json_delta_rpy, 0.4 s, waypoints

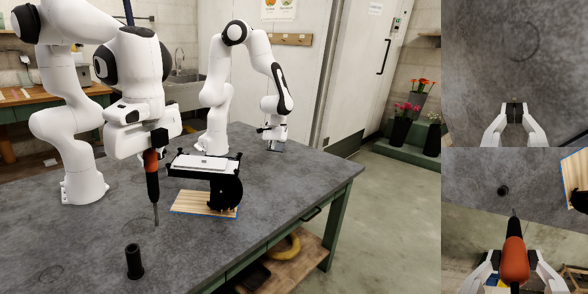R 596 -305 366, -1 0 -100, -25 97 0, 34. L 338 514 79, 18 -45 -87, -87 34 -35, 2. Camera 1133 -550 649, -69 60 -41, 65 76 2

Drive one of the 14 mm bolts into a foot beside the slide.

{"right": {"position": {"x": 22.8, "y": 79.6, "z": 44.1}, "rotation": {"roll": -0.3, "pitch": -0.2, "yaw": 20.9}, "grip": 0.00}, "left": {"position": {"x": 30.9, "y": -69.6, "z": 16.4}, "rotation": {"roll": -21.0, "pitch": 6.6, "yaw": 12.5}, "grip": 0.00}}
